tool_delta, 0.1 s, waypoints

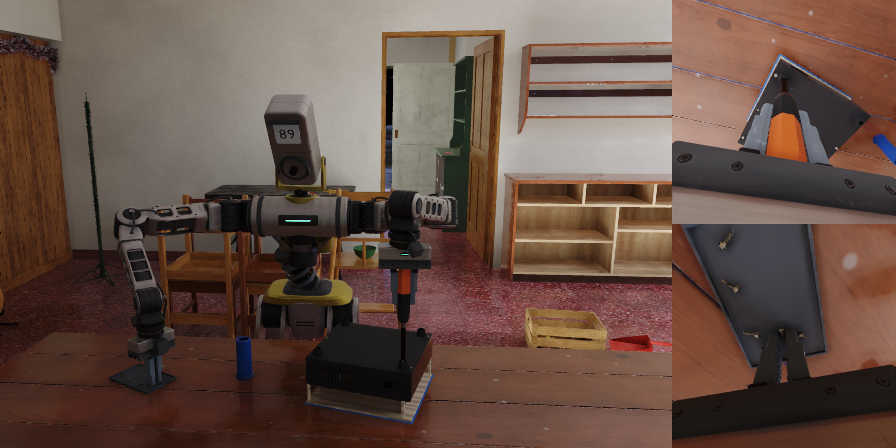R -470 687 1344, 0 100 0, 56 0 83, 8. L 146 420 1186, 1 100 0, -100 1 7, 27. Base. Camera 702, 0 21 98, 100 1 0

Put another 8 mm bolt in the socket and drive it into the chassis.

R500500500500500500501 L500500502500500500481 B500500500
